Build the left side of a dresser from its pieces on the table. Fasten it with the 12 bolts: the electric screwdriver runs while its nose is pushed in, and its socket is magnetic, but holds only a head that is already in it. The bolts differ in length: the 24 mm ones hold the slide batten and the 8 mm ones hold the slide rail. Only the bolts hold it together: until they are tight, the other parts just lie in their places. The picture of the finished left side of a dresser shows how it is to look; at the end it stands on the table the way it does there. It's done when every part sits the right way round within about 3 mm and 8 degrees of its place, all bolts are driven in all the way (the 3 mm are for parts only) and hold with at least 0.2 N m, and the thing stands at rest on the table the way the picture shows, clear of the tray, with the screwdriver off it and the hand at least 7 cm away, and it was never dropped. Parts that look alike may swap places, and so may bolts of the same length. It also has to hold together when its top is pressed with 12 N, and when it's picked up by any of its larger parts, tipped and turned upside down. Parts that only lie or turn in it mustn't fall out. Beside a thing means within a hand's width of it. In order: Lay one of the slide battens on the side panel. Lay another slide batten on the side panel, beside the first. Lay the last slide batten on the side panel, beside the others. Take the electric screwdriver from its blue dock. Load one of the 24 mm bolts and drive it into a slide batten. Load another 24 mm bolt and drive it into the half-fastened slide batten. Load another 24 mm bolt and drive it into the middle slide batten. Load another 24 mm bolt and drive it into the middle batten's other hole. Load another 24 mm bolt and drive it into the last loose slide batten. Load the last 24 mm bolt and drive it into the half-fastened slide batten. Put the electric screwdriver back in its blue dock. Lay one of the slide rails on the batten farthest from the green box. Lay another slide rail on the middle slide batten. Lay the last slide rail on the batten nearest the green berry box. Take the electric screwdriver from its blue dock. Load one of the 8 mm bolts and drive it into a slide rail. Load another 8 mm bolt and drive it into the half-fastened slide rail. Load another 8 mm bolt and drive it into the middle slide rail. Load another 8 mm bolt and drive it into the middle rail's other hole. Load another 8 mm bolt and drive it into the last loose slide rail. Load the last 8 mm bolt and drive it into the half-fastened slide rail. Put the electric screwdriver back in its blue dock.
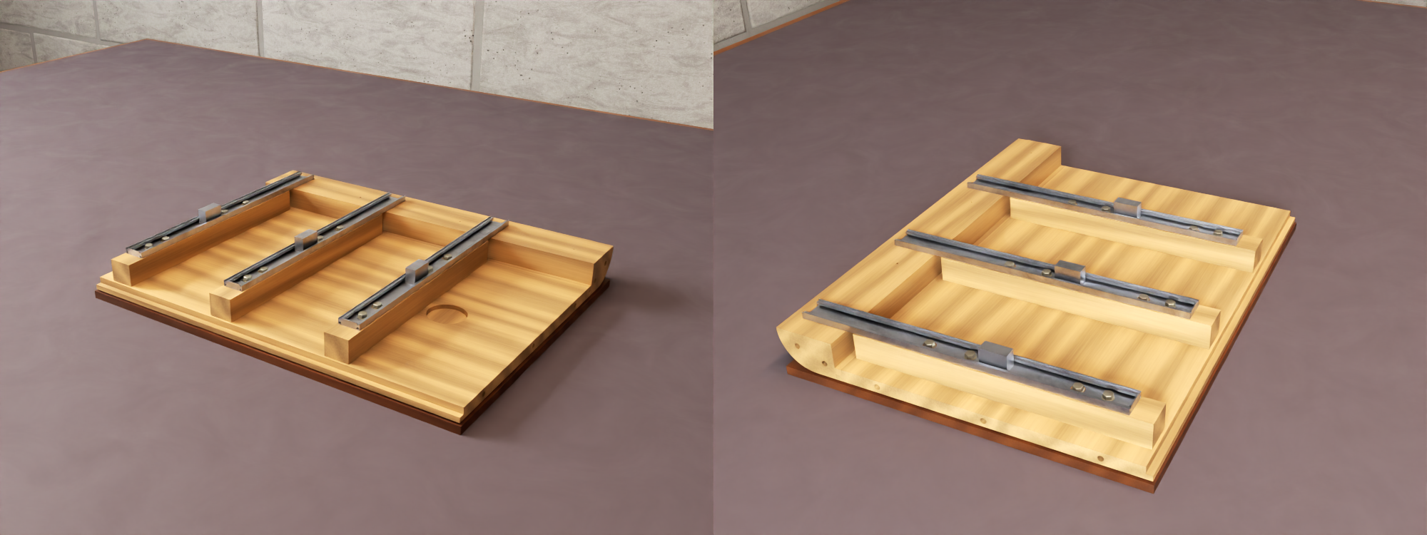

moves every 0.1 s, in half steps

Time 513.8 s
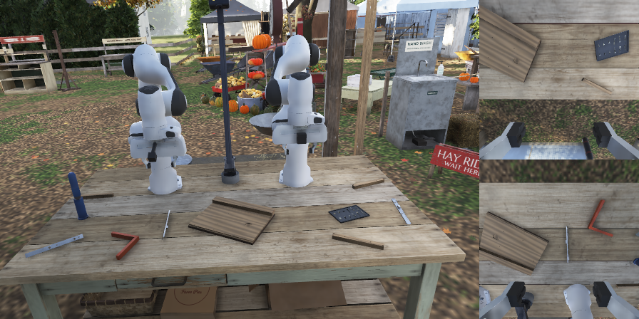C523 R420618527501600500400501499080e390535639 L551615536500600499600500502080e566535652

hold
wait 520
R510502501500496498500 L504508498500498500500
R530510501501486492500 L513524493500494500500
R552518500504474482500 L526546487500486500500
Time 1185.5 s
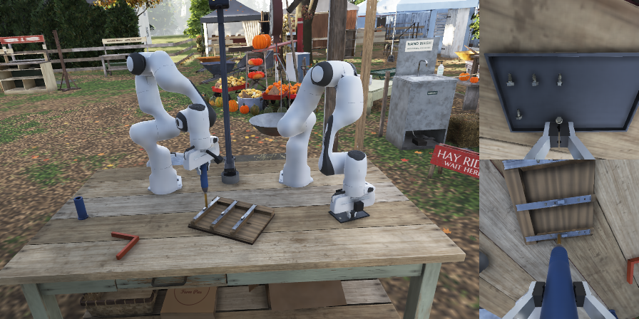C523 R453646572500600500443500418032e390536654 L612697551501600500595499531002e600552609

L459450503515494512500
L433450506526490519500e476472536
L410458510533488526500
L398466511539488531500
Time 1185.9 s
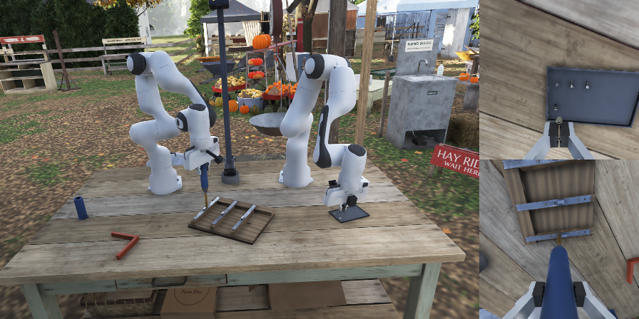C523 R453646572500600500443500418032e390536654 L599687552488598515592506538002e594546616

L392472510545488533500
R500506500 L390474510549486534500
L388474509552486534500
L390474508554486534500e542544452
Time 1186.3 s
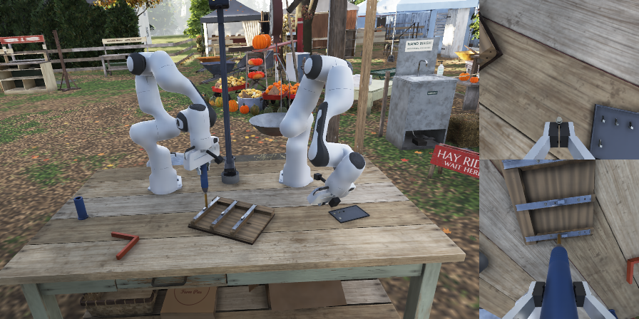C523 R453646572499600500443499418032e390536654 L579682554467586539587511548002e595549611

L390474508554486534500
R500506500 L390474508555488532500
L391474506555492530500
R498506502 L393474506551492528500e527568441
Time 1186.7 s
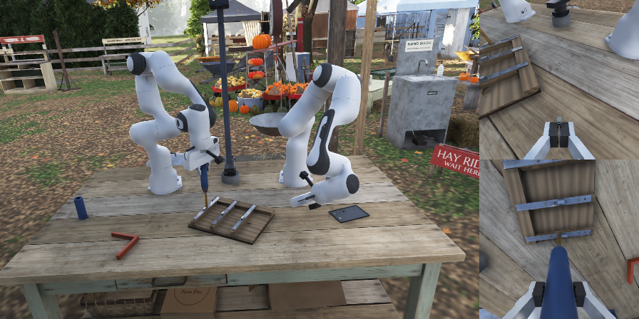C523 R453646572499600500443500418032e390536653 L553676556444551565579508561002e602560600

R498506502 L393474506546494523500
L399478507538496520500
R500506500 L409482506530498516500
L433488503521496510500e501534474
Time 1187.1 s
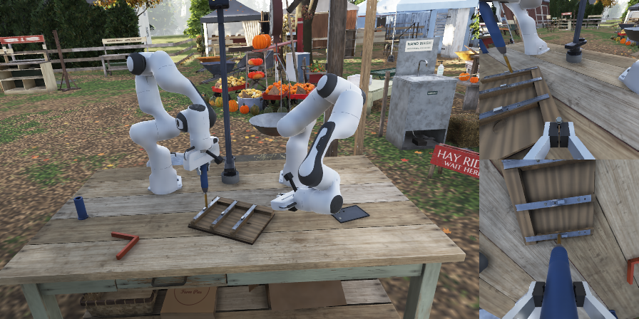C523 R453646572500600500443500418032e390536654 L532671557437523574576501565002e604571590

L453492503
L478496502
R500506502
L500500500
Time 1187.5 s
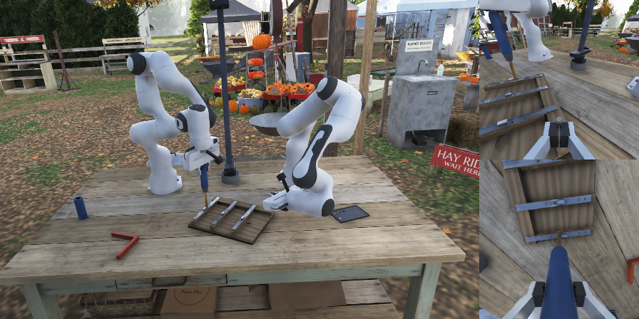C523 R453646572500600500443500418032e390536653 L526670557436519574576500565002e603573588

hold
R498506500
hold
hold
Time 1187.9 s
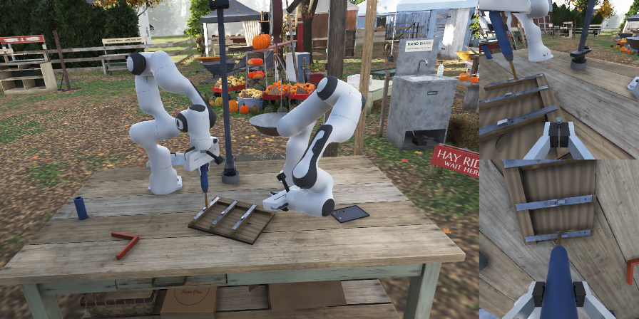C523 R453647572500600500444500417032e390536653 L526670557436519574576500565002e603573588

R500506502
hold
hold
R500500500
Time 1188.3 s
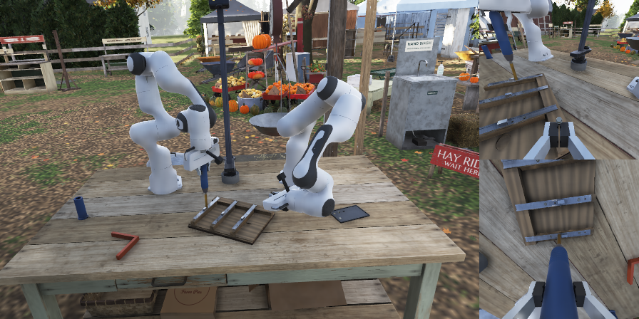C523 R453647572500600500443499418032e390536653 L526670557436519574576500565002e603573588

R500494500
R500496500
hold
R500500500
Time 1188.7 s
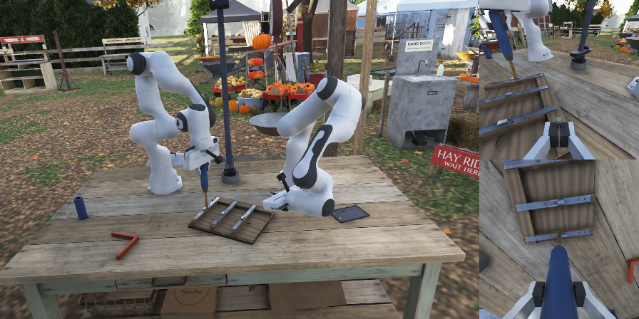C523 R453646572500600500443500418032e390536654 L526670557436519574576500565002e603573588

R500502500
R500506500
R498508500
hold
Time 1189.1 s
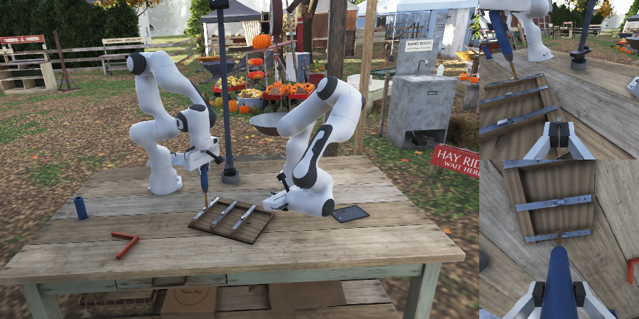C523 R453646572500600500443500418032e390536653 L526670557436519574576500565002e603573588

R498506500
R500506502
hold
R500506502
